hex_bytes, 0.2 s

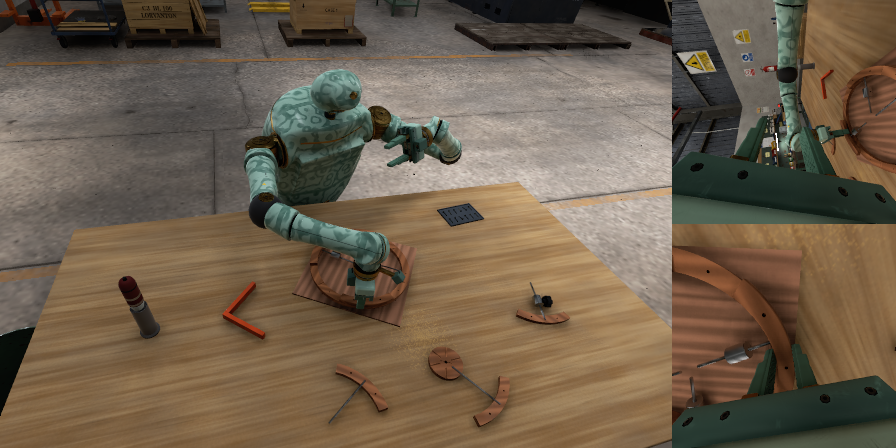R 120 827 615, -1 100 1, -5 1 -100, 23. L 198 559 946, -76 10 -64, 28 94 -19, 46. Base. Camera 1631, 4 66 75, 100 -6 0

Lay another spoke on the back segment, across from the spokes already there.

7FE7E2824800800800FF0800800800800800800946800800800
